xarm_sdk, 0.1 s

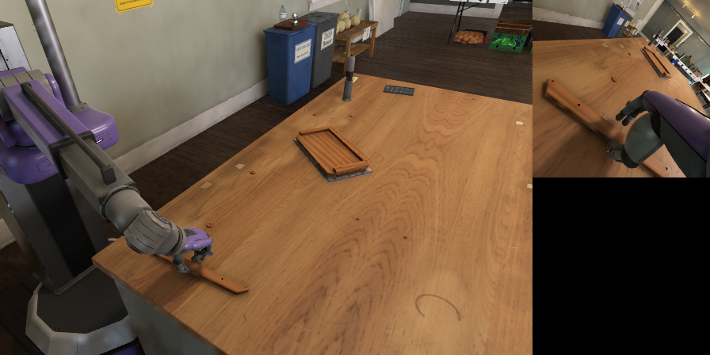R 661 -7 32, 0 -1 -100, -10 100 -1, 38, tips 15 21 122, 23 74 123, 6 74 123, -9 31 78, -18 32 70. Base. Camera 1155 -381 698, -47 67 -58, 82 57 -2
arm.set_servo_cartesian([661.1, -6.9, 32.3, -179.5, -0.2, -174.5])
arm.set_gripper_position(347)
arm.move_thumb(15.2, 20.9, 121.8)
arm.move_index(23.5, 74.0, 122.9)
arm.move_middle(6.0, 73.9, 123.1)
arm.move_ring(-8.7, 31.0, 78.0)
arm.move_little(-18.1, 32.3, 70.2)
base.move(0.0, 0.0, 0.0)

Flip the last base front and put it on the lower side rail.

arm.set_servo_cartesian([661.9, -6.5, 17.4, -179.5, -0.1, -174.5])
arm.set_gripper_position(350)
arm.move_thumb(15.3, 20.6, 121.8)
arm.move_index(23.5, 74.2, 122.9)
arm.move_middle(6.0, 74.1, 123.2)
arm.move_little(-18.0, 32.3, 70.4)
